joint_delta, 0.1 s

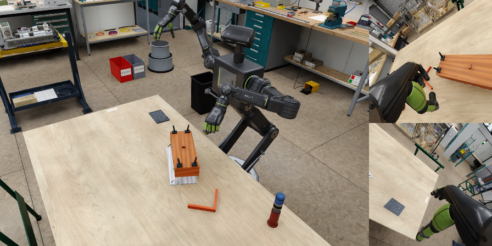R joints 23 124 23 98 123 -90 19, 307 -388 520, 0 1 -100, 100 0 0, 96, tips 15 -12 123, 21 106 124, 4 106 125, -13 107 122, -28 104 102. L joints 117 69 -102 125 70 -86 75, 438 295 253, -1 1 -100, -94 -34 1, 19, tips 17 -23 106, 17 -70 108, 6 -44 74, -10 -40 66, -21 -39 59. Torso joints 361. Base. Camera 1193 1205 1103, -45 -69 -56, -84 54 2

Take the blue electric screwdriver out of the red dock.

R500499499500499500500500t500500500 L500500500500500500501501t500500500i500499500m499500499l499500499 B500500500
